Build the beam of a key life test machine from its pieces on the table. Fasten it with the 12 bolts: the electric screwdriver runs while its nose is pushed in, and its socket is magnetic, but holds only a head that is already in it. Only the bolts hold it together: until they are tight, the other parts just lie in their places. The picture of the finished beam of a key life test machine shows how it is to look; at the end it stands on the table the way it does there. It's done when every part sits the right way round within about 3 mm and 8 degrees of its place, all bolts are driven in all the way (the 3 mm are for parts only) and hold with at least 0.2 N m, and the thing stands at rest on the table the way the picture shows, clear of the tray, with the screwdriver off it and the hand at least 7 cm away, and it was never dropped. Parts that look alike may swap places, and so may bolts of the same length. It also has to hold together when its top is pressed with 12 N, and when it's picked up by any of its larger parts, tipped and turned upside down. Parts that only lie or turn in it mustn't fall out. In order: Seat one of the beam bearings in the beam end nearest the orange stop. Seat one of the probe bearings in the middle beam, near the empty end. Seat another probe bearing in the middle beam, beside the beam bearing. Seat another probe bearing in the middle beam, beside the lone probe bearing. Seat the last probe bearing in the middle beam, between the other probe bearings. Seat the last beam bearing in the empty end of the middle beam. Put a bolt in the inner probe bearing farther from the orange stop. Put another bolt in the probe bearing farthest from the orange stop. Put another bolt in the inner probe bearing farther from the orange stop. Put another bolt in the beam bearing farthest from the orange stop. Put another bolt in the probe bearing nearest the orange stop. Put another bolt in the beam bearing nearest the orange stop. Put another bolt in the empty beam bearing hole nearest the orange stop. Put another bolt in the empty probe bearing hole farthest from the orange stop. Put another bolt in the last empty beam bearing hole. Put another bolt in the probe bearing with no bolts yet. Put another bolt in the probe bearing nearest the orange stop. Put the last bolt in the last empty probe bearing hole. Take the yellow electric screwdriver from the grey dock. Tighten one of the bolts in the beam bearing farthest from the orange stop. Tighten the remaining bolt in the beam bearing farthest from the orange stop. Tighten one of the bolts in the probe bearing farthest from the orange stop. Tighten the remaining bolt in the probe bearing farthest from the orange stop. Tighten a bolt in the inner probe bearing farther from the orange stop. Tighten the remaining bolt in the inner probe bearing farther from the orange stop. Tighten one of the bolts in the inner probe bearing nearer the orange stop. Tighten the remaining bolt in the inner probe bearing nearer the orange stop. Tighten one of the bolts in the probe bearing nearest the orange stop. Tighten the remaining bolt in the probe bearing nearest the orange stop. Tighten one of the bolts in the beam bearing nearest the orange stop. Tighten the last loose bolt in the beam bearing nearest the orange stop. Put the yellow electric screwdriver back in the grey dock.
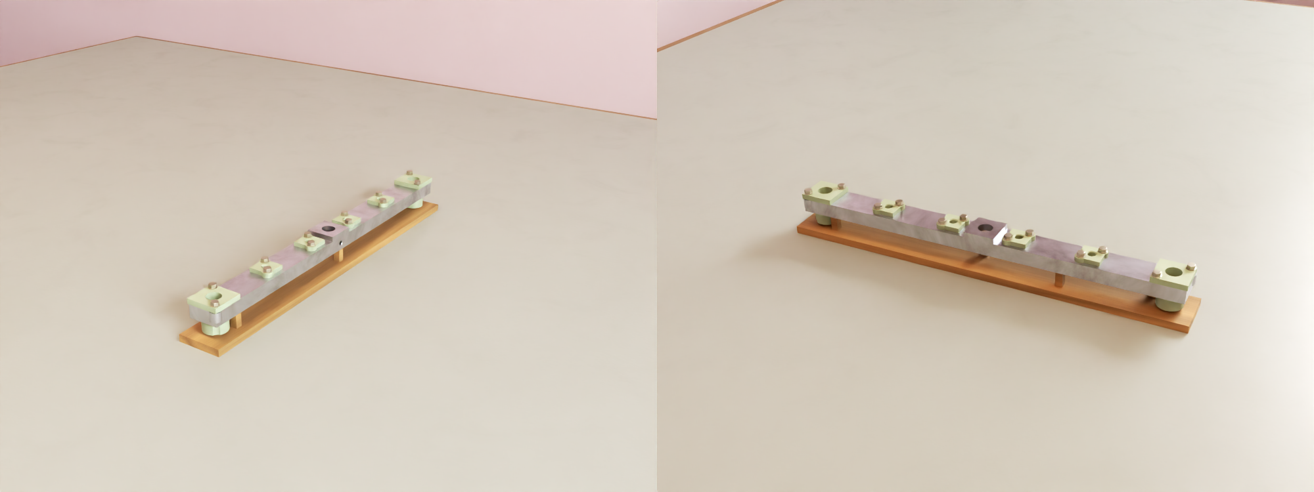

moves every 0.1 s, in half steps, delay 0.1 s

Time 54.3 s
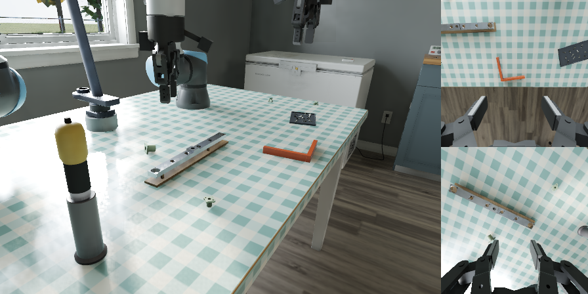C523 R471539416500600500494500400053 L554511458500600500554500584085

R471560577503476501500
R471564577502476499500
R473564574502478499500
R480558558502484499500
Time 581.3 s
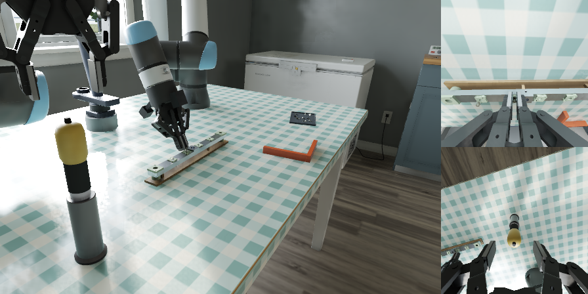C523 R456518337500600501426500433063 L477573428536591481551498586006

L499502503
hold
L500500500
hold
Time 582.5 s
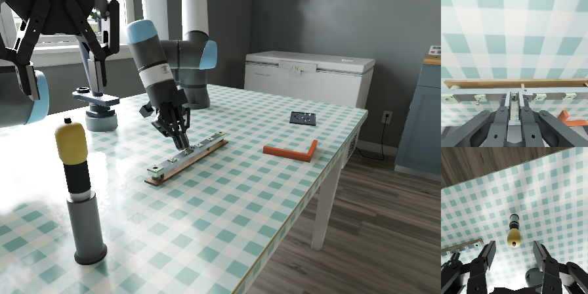C523 R456518337500600501426500433063 L477572428536591480551498586011

L507466500498496501500
L525468506498490504500
L548474512495482508500
L570486522493470511500
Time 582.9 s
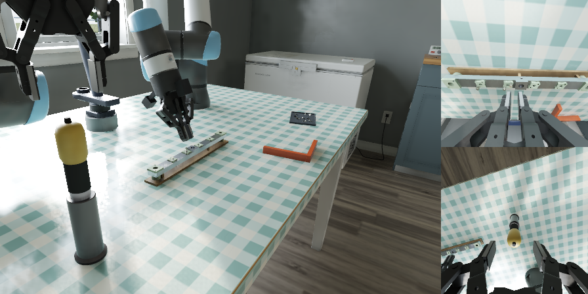C523 R456518337500600501426500433063 L481565429535592481547501588011

L586494528492462514500
L591498532491458515500
L590498538488456515500
L590502545488456515500
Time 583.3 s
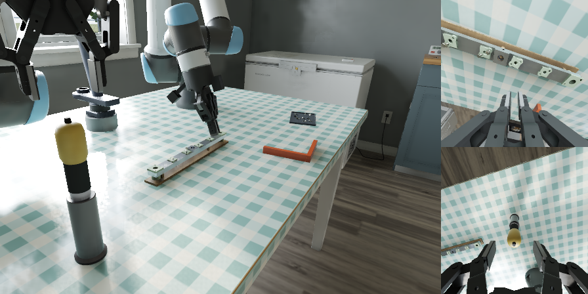C523 R456518337500600501426500433063 L500564436530594484518511598011

L590502550488456515500
L589506555487454513500
L586506557487454513500
L586504557487454513500
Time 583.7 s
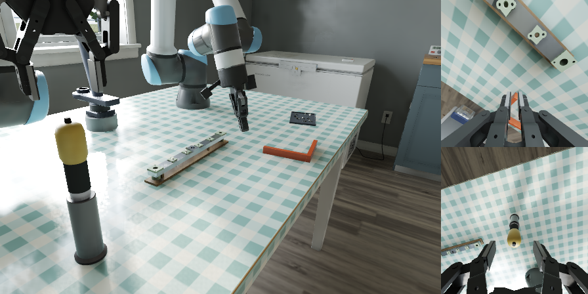C523 R456518337500600501426500433063 L520565447524596483482521596011

L584500558487454513500
L578502564485452514500
L571504569484450512500
L569502572484448512500
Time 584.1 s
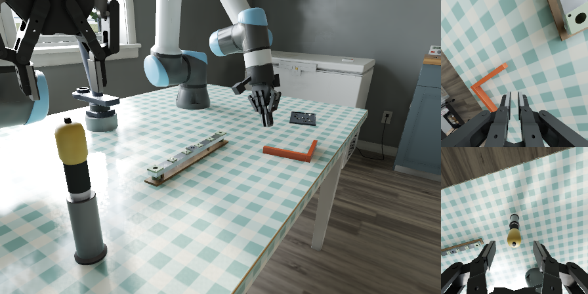C523 R456518337500600501426500433063 L538565461520596480447528580011

L567498576484450512500
L567496581481448512500
L567496581481448512500
L563494581481448512500
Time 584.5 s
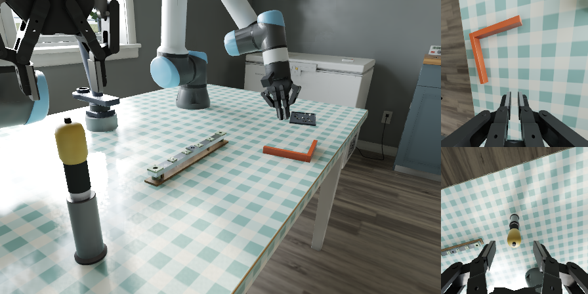C523 R456518337500600501426500433063 L553565479520595475418530548011

L559496586480446510500
L553502587479444508500
L545506587479444511500
L540504590478444509500
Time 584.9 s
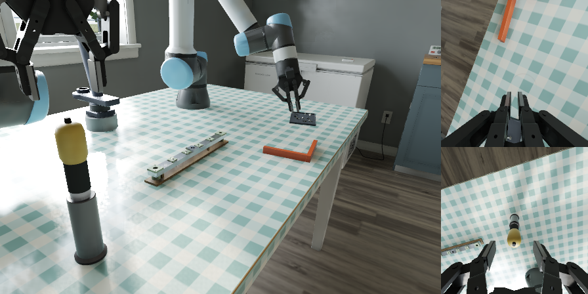C523 R456518337500600501426500433063 L566565500524591467403525500011

L535502594476444508500
L534504599476442508500
L531502599475442506500
L524500598473440505500
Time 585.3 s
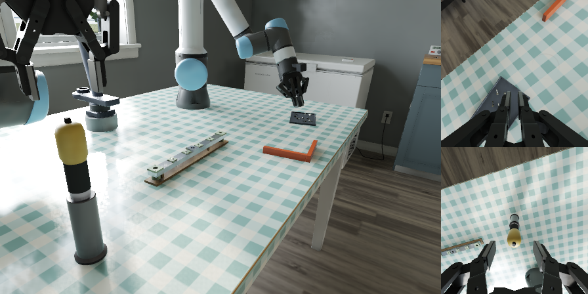C523 R456518337500600501426500433063 L573565519533587463410517460011

L519500594473442505500
L513508577479452504500
L507520560484464501500
L503534536491480501500
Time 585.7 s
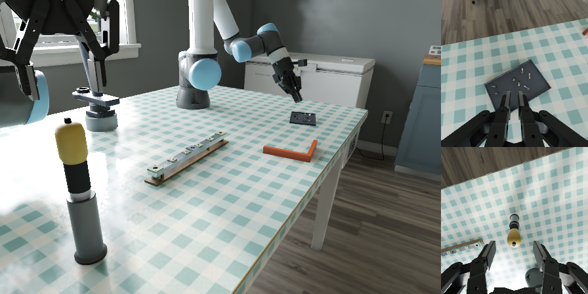C523 R456518337500600501426500433063 L577567540546580462435502424011

L501540513496492500500
L501536502
L499528498
L499514498
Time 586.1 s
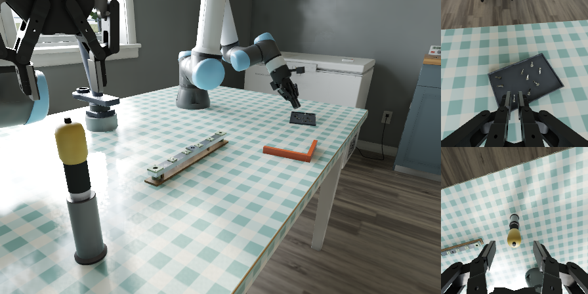C523 R456518337500600501426500433063 L577574541547580462438500422011

hold
L500500500
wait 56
L500502500
L502506499
